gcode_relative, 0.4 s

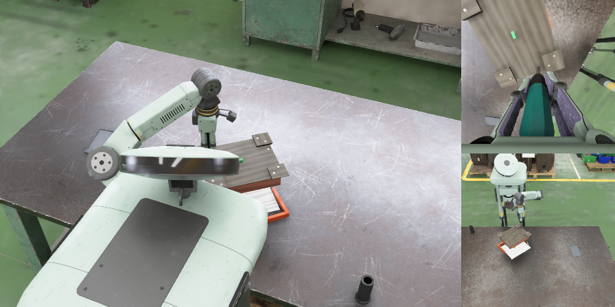R 570 137 317, 1 0 -100, -95 -32 -1, 27. Base. Camera -529 -409 1448, 67 29 -69, 39 -92 -1

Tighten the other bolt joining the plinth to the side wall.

G91 G1 X0.0 Y0.0 Z0.0 A0.0 B0.0 C0.0 S0.1
